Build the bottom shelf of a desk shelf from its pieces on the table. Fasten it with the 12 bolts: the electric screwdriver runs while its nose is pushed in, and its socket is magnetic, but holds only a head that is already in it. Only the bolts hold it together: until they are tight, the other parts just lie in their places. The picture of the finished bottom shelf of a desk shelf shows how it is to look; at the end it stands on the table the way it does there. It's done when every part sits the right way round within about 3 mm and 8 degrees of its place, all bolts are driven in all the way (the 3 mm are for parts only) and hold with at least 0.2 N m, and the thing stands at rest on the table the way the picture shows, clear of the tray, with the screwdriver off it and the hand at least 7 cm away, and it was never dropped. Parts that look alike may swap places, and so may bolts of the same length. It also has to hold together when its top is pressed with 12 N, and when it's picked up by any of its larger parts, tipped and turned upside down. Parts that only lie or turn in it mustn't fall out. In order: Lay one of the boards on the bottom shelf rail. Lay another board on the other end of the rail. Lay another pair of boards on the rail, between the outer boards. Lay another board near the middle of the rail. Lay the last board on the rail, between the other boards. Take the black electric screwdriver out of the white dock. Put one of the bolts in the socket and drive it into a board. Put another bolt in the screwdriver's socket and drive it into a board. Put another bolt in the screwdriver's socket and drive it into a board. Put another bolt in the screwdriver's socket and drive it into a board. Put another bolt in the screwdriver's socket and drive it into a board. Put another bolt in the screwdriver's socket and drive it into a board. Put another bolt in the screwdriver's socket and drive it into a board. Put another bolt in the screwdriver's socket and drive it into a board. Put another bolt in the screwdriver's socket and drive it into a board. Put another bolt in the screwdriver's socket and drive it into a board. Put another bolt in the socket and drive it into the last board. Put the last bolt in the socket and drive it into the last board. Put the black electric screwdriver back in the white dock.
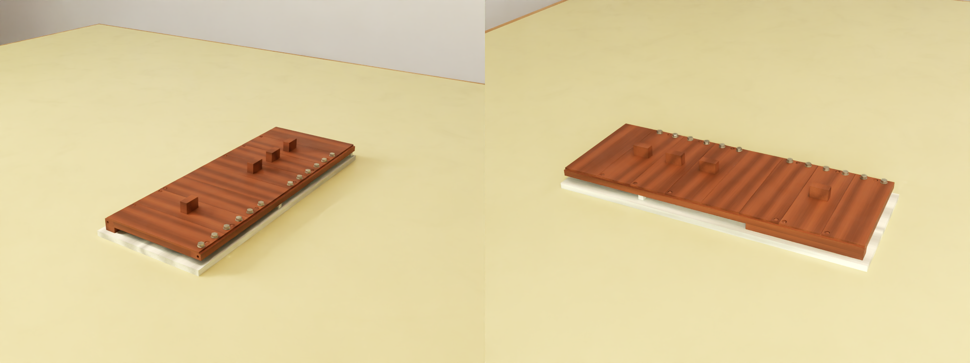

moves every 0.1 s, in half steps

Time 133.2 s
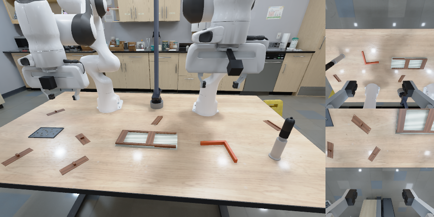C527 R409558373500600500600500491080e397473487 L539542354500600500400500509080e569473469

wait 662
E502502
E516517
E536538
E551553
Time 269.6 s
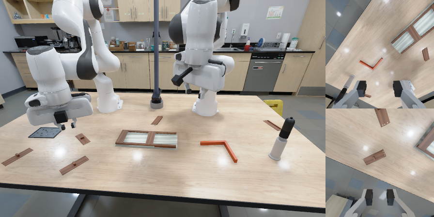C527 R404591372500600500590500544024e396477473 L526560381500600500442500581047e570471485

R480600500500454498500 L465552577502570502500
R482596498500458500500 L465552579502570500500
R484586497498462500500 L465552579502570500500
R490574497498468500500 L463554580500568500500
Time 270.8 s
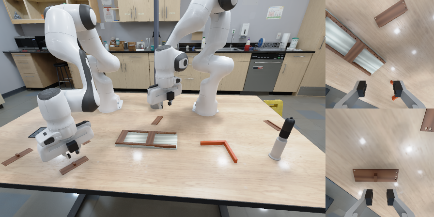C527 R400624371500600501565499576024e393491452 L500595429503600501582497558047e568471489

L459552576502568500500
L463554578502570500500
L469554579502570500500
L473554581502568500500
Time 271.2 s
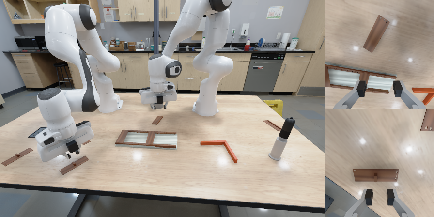C527 R400624371500600501565499576024e393491452 L492607446504600501599496509047e561472485

L477550580500564500500
L483548576500560500500
L489544559500548502500
L494542541502532502500
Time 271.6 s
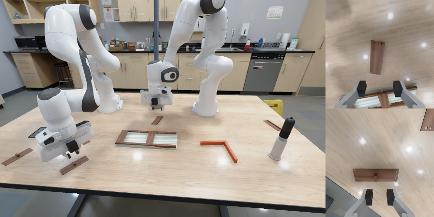C527 R400624371500600501565499576024e393491452 L489617460504600499595496469047e553474481

L496542524502518500500
L497540514500510500500
L499530506
L500520502
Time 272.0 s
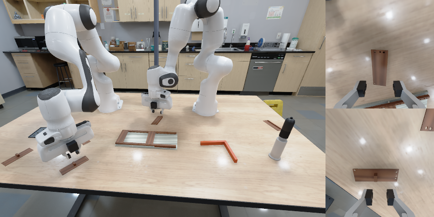C527 R400624371500600501565499576024e393491452 L489624463504600499593496463047e545477475

hold
hold
hold
hold
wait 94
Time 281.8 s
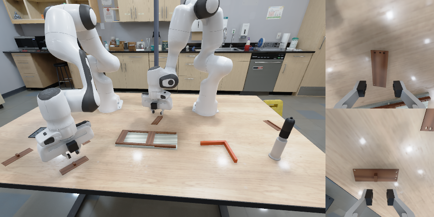C527 R400624371500600501565499576024e393491452 L489625463504600499593496463047e544478474

R500504500 L500506498
R498510498 L500514496
R495522494498500500500 L497526492500502500500
R493530491 L495534488500502502500
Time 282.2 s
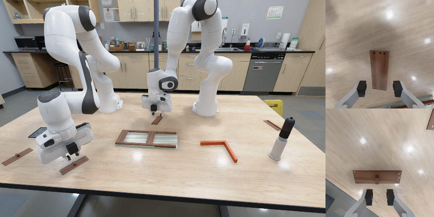C527 R399627370500600500565500576024e393492450 L488628462504600499592496462047e541480472

R495534492 L497534488
R497530494 L499526494
R500524496 L498518498
R500520498 L498514500
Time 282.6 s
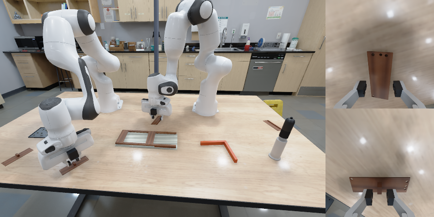C527 R399633369500600500565500576024e393496446 L488634461503600499593497462047e535484468

R500516500 L500510500
R500512500 L502506500
hold
hold
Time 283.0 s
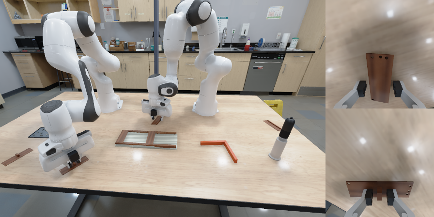C527 R399635369500600500565500576024e393498445 L488635461503600499593497462047e534485468

R500500500
R500500502500502500476
L500502500
R500500500500500500500
hold
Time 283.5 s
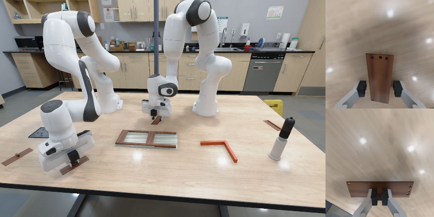C527 R399635369500600500566500575007e393498445 L488635461503600499593497462047e533485468

hold
hold
L500500498
L500502498
hold
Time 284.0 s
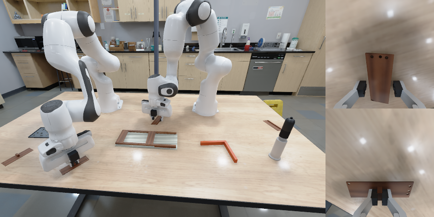C527 R399635369500600500566500575007e393498445 L488635460503600499593497462047e533485468

L500504500
hold
L498502500
L498502500
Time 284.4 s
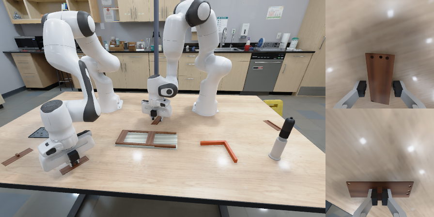C527 R399635369500600500566500575007e393498445 L488636460503600499593497462047e533486467

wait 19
L500500500
hold
L500500500500500500497
L500500500500500500496
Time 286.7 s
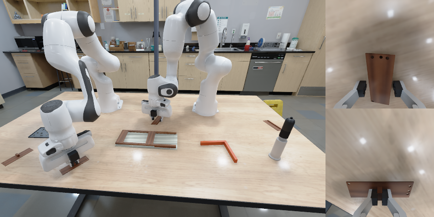C527 R399635369500600500566500575007e393498445 L488636460503600499593497462046e532486467

L500500500500502500509
L500500500500500500497
L500500500500500500500
hold
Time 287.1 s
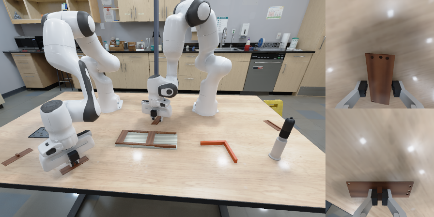C527 R399635369500600500566500575007e393498445 L488636460503600499592497462040e532486467

L500500500500500500509
L500500500500500500497
hold
L500500500500500500497
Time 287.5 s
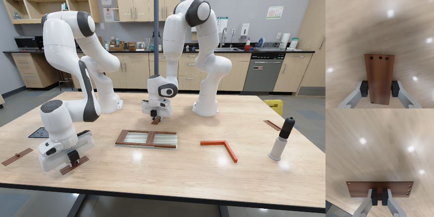C527 R399635369500600500566500575007e393498445 L488636460503600499592497462038e532486467

L500500500500500500497
hold
hold
hold
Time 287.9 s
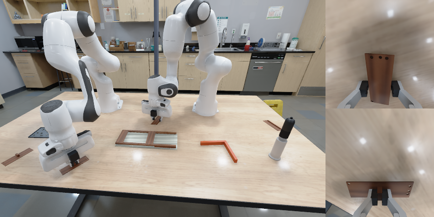C527 R399635369500600500566500575007e393498445 L488636460503600499592497462039e532486467

R500500500
hold
hold
hold
L500500500500500500496
L500500500500500500509
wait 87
L500496500500500500505
L500490500
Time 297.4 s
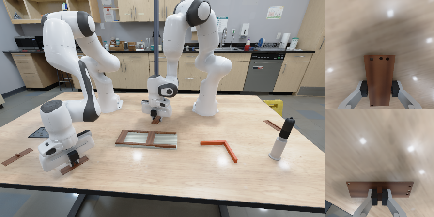C527 R399635369500600500566500575007e393498445 L488635460503600499592497462038e533485467

L500478498
L500464496
L501456490500498500500
L502454476502496500500
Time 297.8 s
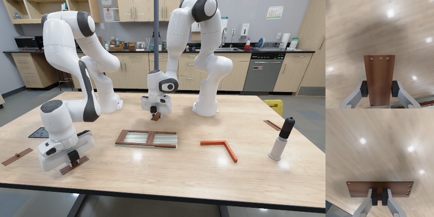C527 R399635369500600500566500575007e393498445 L488628459503600499593497463038e540481469

L508462453502494498500
L514474430504490498500
L525484415504486500500
L538490406504484500500
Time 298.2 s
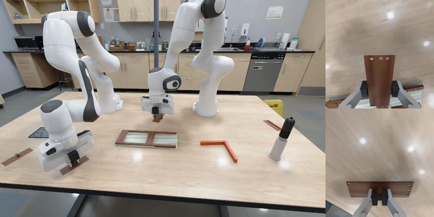C527 R399635369500600500566500575007e393498445 L492623444503600502595498470038e548478468

L548494403502484498500
L552496407502484498500
L552496411502484498500
L548496409502484498500
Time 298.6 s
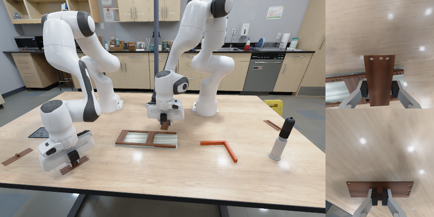C527 R399635369500600500566500575007e393498445 L503622424504600504598497481038e552478463

L543498414504484498500
L535500425502486498500
L525506442500490498500
L515520465
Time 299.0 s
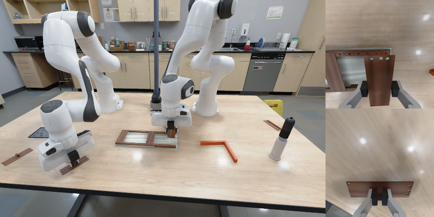C527 R399635369500600500566500575007e393498445 L509622409505600507599496489038e555480457

L509528483500498500500
L503524494
L500514498
hold
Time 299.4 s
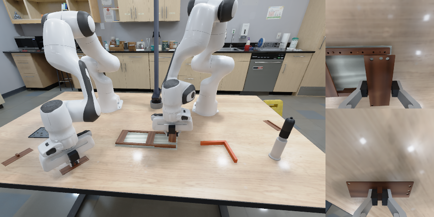C527 R399635369500600500566500575007e393498445 L510627408505600507599496490038e553483452

L500502500
hold
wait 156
L500504502
L500510502
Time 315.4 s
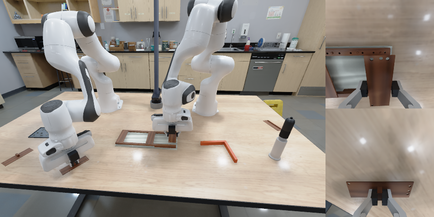C527 R399635369500600500566500575007e393498445 L510627408505600507599496490038e553483452

L500514502502500500500
L500516500e487508491
L500514500
L500510500
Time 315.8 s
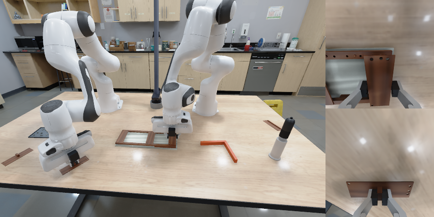C527 R399635369500600500566500575007e393498445 L510631408504600507599496490038e551485450

L502506500
L500504500
L500504498
hold
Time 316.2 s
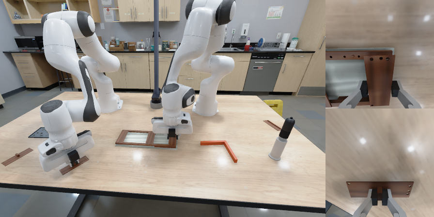C527 R399635369500600500566500575007e393498445 L510632408505600507599496490038e550485449

L500500498498500500500
L500500498496500500500
L500502498494500501500
L502504500492500501500
